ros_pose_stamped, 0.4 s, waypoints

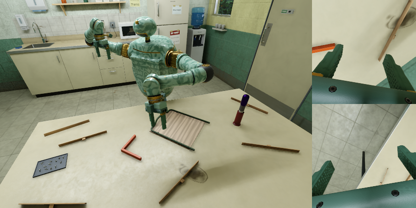R 323 -255 381, -1 0 -100, 0 100 0, 110. L 557 401 191, 23 30 -93, 13 93 33, 70. Base. Camera 1011 733 692, -67 -50 -55, -58 81 -3
right_pose: {position: {x: 0.3230, y: -0.2552, z: 0.3808}, orientation: {x: -0.001, y: -1.000, z: 0.000, w: 0.003}}
right_gripper: {position: 0.1100}
left_pose: {position: {x: 0.5568, y: 0.4012, z: 0.1907}, orientation: {x: 0.082, y: 0.978, z: 0.161, w: 0.104}}
left_gripper: {position: 0.0700}
base: {forward: 0.0000, left: 0.0000, turn_left: 0.000}

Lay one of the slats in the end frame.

right_pose: {position: {x: 0.3229, y: -0.2552, z: 0.3808}, orientation: {x: -0.001, y: -1.000, z: 0.000, w: 0.002}}
left_pose: {position: {x: 0.5878, y: 0.5328, z: 0.1434}, orientation: {x: 0.112, y: 0.958, z: 0.220, w: 0.143}}
